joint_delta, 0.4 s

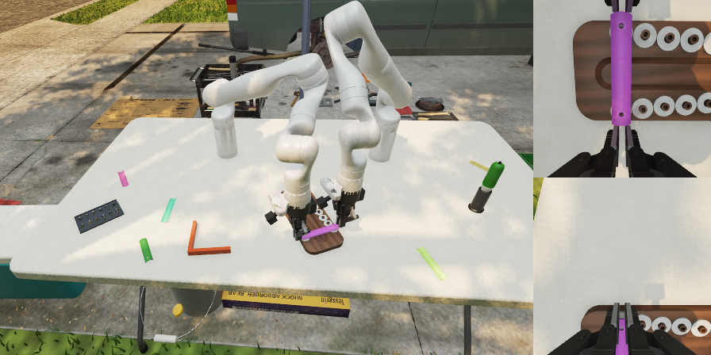R joints 62 69 70 76 -66 78 -58, 555 -15 50, -1 3 -100, -91 -41 0, 7. L joints 50 46 41 102 -42 47 -102, 493 123 50, 1 -4 -100, -91 -41 0, 7. Camera 1209 -29 790, -78 -9 -62, -9 100 -3

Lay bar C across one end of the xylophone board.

R501503495501495495500502 L495507493500492491506501
